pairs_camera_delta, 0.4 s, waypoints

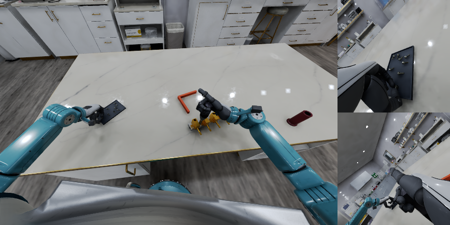R 99 -4 424, -91 30 -28, -41 -74 52, 0, tips 66 95 79, 22 32 69, 5 30 66. L -371 35 622, -1 57 82, -1 82 -57, 0, tips 18 -37 105, 19 -58 106, 6 -43 72. Base. Camera 533, 0 -57 -82

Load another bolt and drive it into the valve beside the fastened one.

R: position x=+0 y=+2 z=+4 rotation rx=-0.9 ry=-0.7 rz=+0.5 thumb thumb_x=-2 thumb_y=+1 thumb_z=+0 index index_x=+0 index_y=+4 index_z=-8 middle middle_x=+0 middle_y=+5 middle_z=-10 | L: position x=+0 y=+2 z=+4 thumb thumb_x=+0 thumb_y=-4 thumb_z=+0 index index_x=+0 index_y=+3 index_z=+0 middle middle_x=+0 middle_y=+0 middle_z=-5 | base forward=+0 left=+0 turn_left=+0.0
